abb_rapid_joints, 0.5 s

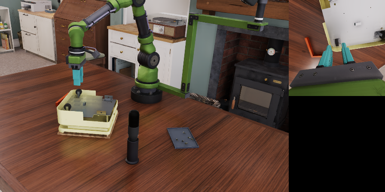R joints 8 13 -6 106 -18 70 19, 373 -85 923, 0 0 -100, 80 61 0, 30. Camera 1057 870 1362, -70 -59 -40, -66 75 5
MoveAbsJ [7.5,13.5,-6.1,106.4,-17.9,70.4,19.3], vmax, fine, tool0;
g_MoveTo 29.8;

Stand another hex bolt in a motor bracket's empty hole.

MoveAbsJ [5.9,13.0,-5.6,106.7,-18.2,70.8,22.4], vmax, fine, tool0;
g_MoveTo 10.8;
